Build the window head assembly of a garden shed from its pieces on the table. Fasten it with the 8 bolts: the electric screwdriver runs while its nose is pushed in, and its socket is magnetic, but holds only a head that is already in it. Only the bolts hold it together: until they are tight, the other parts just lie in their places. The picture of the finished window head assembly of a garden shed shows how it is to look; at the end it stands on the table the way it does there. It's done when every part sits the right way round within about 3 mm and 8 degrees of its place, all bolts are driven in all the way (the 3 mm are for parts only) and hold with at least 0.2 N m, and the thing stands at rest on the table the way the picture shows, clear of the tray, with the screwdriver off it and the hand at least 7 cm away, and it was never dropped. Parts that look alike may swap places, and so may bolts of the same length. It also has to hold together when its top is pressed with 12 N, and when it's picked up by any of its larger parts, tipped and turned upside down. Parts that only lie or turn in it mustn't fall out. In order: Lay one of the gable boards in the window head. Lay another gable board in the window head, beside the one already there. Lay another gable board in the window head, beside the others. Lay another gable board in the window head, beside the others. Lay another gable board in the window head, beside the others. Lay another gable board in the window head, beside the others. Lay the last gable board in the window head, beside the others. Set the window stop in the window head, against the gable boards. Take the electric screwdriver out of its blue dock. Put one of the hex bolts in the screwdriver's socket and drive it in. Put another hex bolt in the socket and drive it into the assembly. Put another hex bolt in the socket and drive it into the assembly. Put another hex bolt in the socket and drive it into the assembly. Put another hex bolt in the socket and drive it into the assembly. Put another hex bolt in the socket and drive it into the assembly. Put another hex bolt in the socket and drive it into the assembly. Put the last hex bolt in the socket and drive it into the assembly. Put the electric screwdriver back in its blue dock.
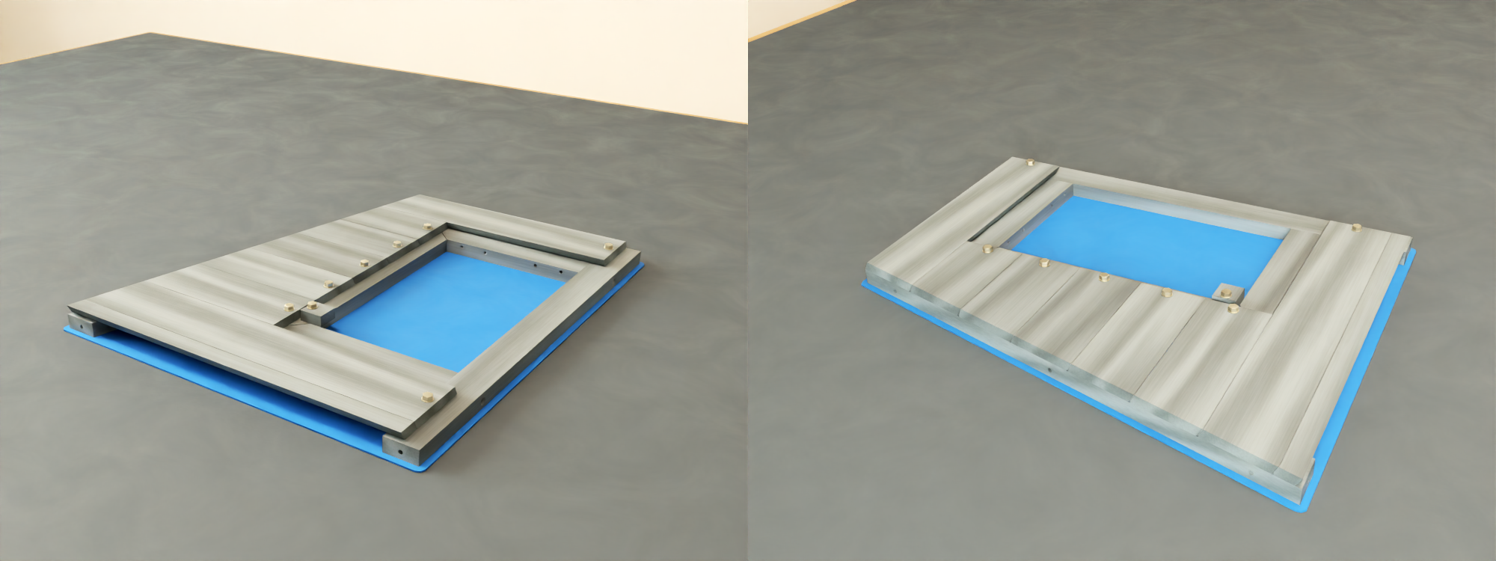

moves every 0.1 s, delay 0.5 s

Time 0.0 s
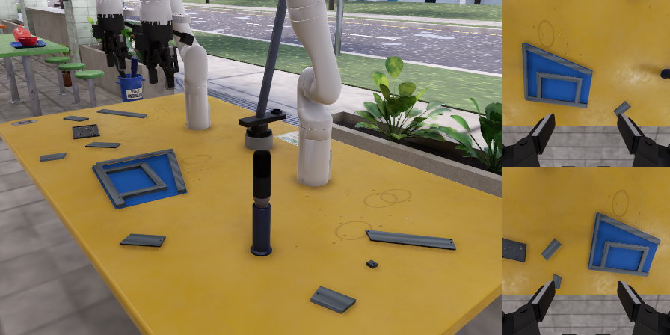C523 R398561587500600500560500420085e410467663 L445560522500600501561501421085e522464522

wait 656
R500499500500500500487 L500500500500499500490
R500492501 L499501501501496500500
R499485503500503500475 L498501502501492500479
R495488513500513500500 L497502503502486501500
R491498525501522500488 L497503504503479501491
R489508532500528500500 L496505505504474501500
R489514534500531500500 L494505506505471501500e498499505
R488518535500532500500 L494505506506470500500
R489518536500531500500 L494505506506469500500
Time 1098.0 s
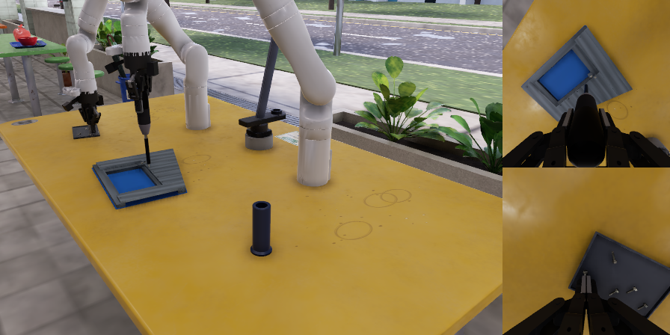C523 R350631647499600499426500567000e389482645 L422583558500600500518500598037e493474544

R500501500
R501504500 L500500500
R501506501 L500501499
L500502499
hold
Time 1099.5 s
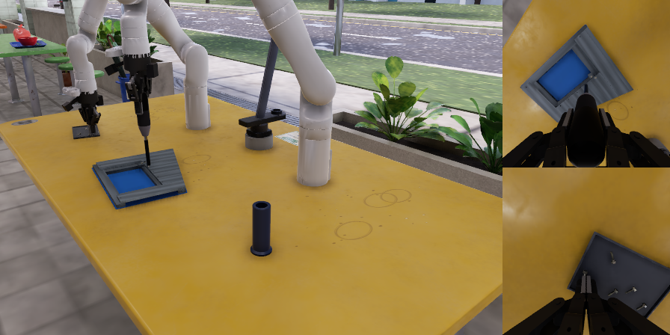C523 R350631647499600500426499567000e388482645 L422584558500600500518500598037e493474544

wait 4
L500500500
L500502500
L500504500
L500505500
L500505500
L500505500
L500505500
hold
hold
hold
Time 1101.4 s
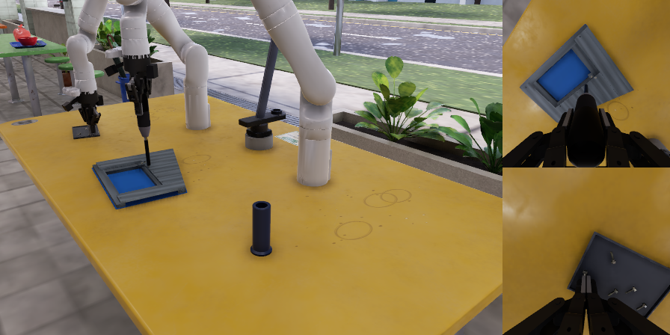C523 R350631647499600500426499567000e388482645 L422585558500600500518500598037e492474544

R502502500 L500506500
R502498500500500499514
R503494499500500500511
R501491499
R501491499 L501506500
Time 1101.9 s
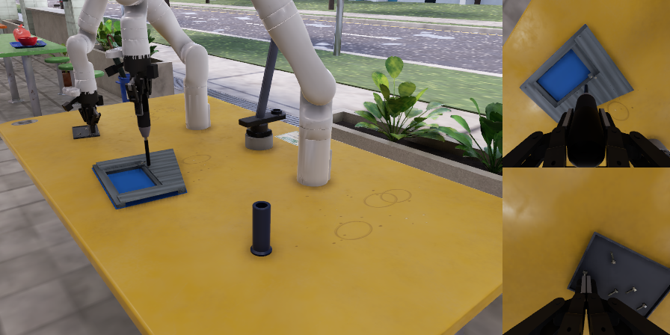C523 R350631647499600500426499567000e388482645 L422585558500600500518500598037e492475544

R501493500
R500496499
hold
hold
hold
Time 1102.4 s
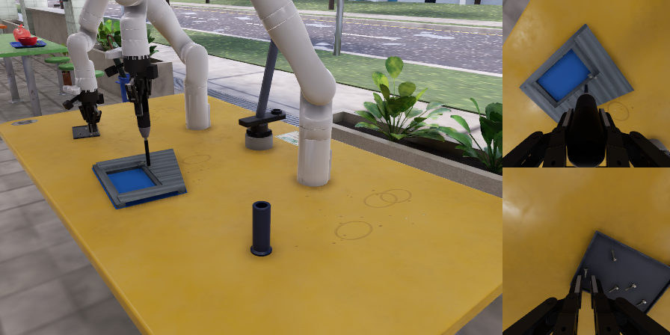C523 R351628647499600500426499568011e391480645 L422586558500600500518500598037e492475544

hold
hold
L500506500
hold
hold
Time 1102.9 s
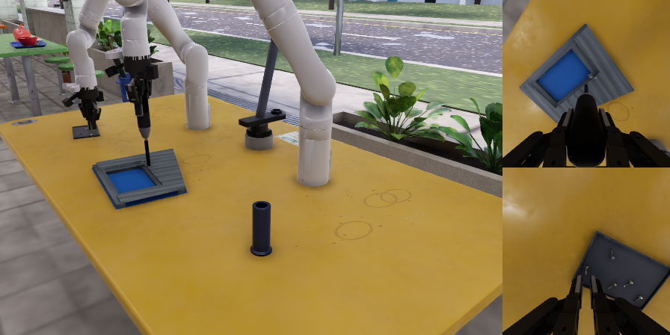C523 R351627647499600500426499567011e392479645 L422586558500600500518500598037e492475544

hold
hold
hold
L501506500
hold
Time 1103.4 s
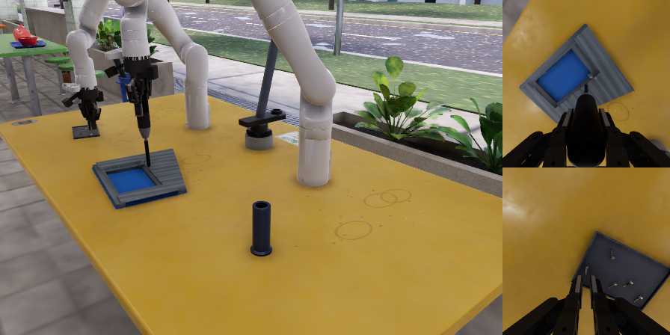C523 R351627647499600500426500567011e392480645 L422586558500600499518500598037e492475544

hold
hold
hold
L500506500
hold
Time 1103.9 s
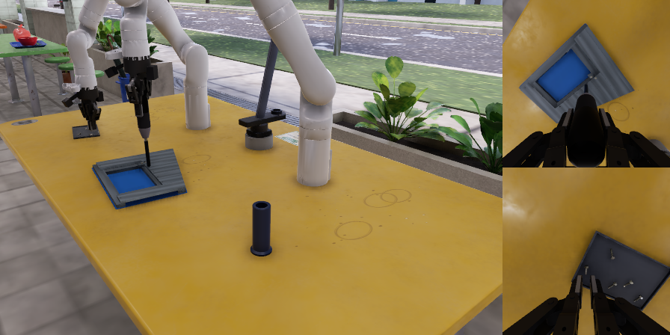C523 R351627647499600500426500567011e392480645 L422586558500600499518501598037e492475544

hold
hold
hold
L501506500
hold
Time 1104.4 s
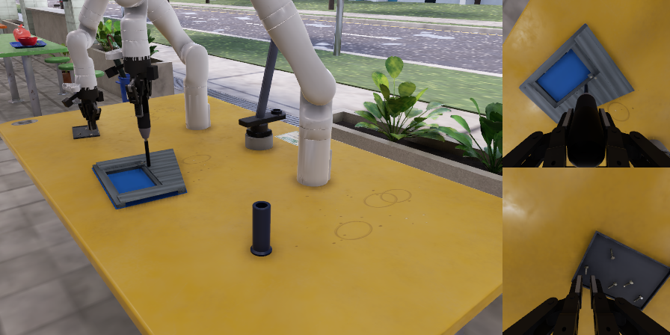C523 R351627647499600500426500567011e392480645 L422586558500600499518500598037e492475544

hold
hold
hold
hold
hold
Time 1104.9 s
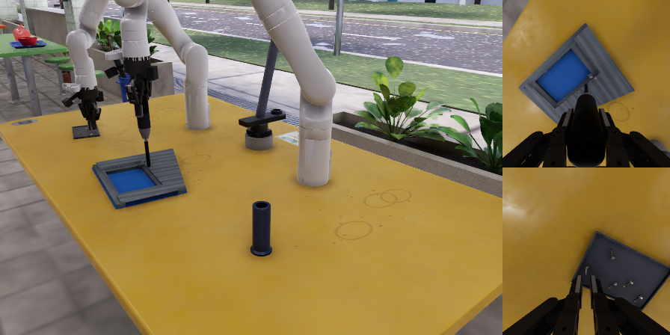C523 R351627647499600500426500567011e392480645 L422587558500600500518500598037e492475544

L500506500
hold
hold
hold
hold
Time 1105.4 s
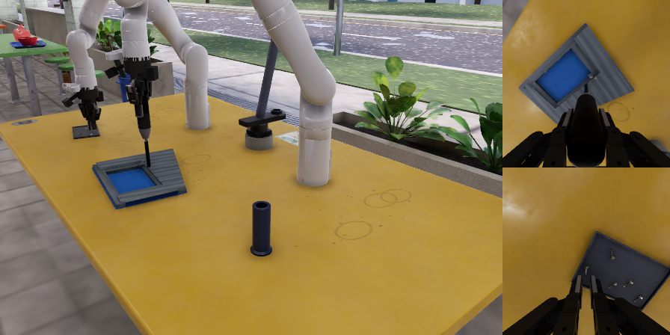C523 R351627647499600500426500567011e392480645 L422587558500600500518500598037e492475544

hold
hold
L501505500499501501500
hold
hold
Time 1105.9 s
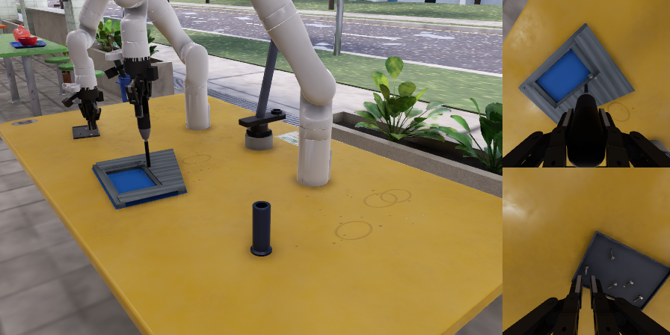C523 R351627647499600500426500567011e392480645 L422587558500600500518500598037e492475544

L500506499
L500506499
hold
hold
hold
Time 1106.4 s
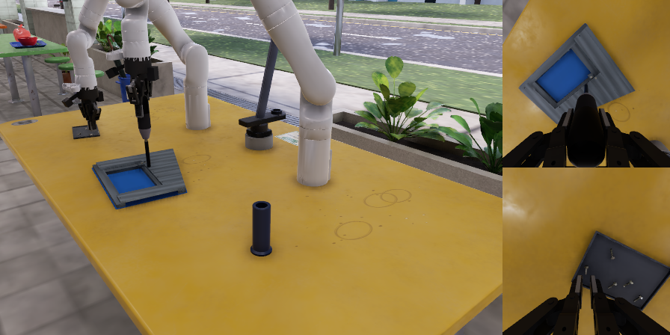C523 R351627647499600500426500567011e392480645 L422587558500600499518501598037e492475545

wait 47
R500501500500501499500
R498503498501504499500
R496505496501506500500
R497505496500504500500
R499504499500502500500
R499503499500502500500
R500503499
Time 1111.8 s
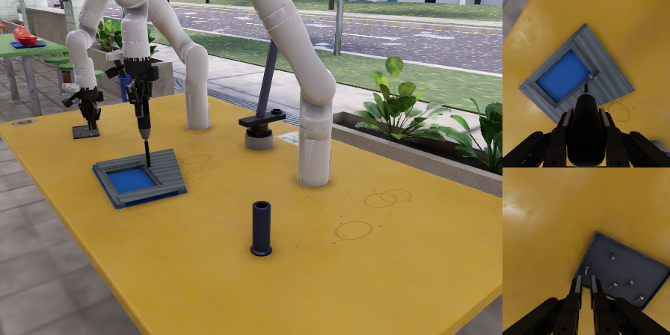C523 R351627647500600500427500569011e392480645 L422587558500600499518501598037e492475544

R500503499
R501503499
R500503500
R500503500
hold
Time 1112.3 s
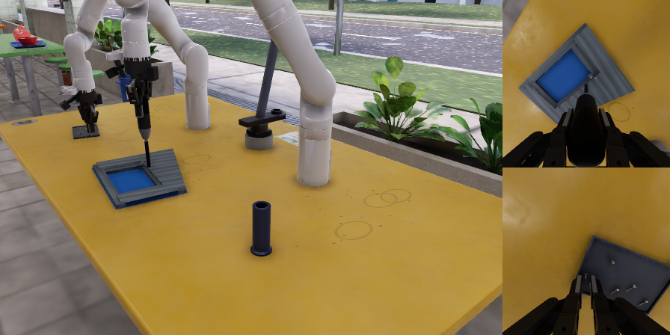C523 R349629646500600500432500573011e390482642 L422587558500600499518501598037e492475544

hold
R500501500500500500496
hold
hold
hold
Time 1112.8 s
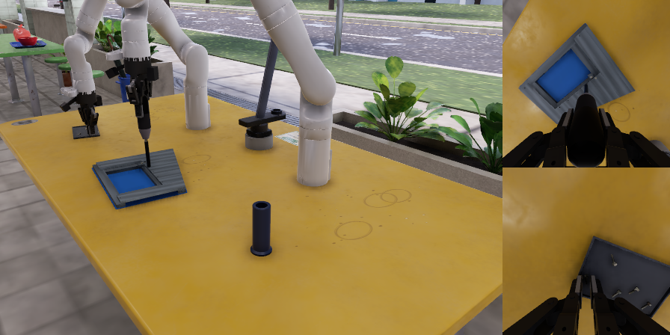C523 R349631645500600500432500573011e389483642 L422587558500600499518501598037e492475544

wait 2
R500501501
hold
R500501502
R500501503
R500501504
R501501503
R501501503
hold
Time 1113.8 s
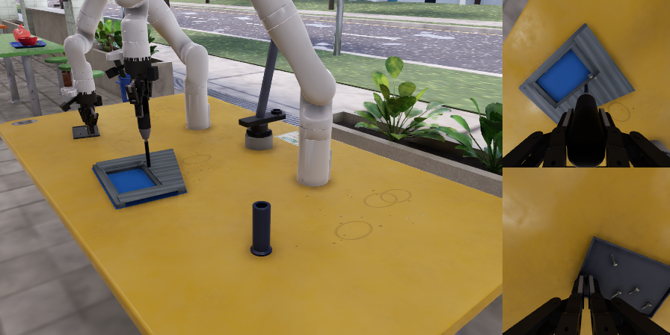C523 R349631645500600500432500573005e389483642 L422587558500600499518501598037e492475544

R500501502500500500505
hold
hold
hold
hold
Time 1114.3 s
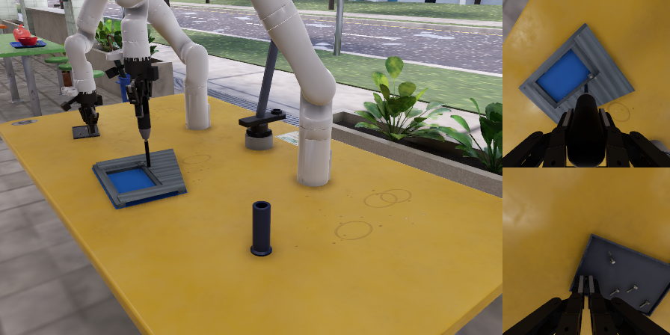C523 R349630647500600500432500573004e389482643 L422587558500600499518501598037e492475544

hold
R500499500
R501496500
R501493501
R502493502
R503495503
R503498502
